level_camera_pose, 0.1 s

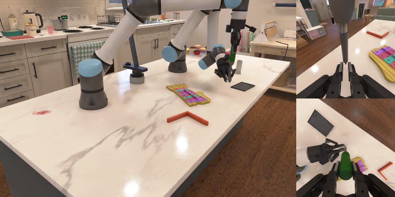R 469 237 1259, 0 100 -1, -11 -1 -99, 29. L 468 420 1285, -1 44 -90, -100 3 2, 12. Camera 516, 0 39 92, 100 -1 0
R617559565500600499489499401029 L617605571499544410400503502012

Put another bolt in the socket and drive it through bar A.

R617559565500600499489499401000 L617605571499544410400503502018
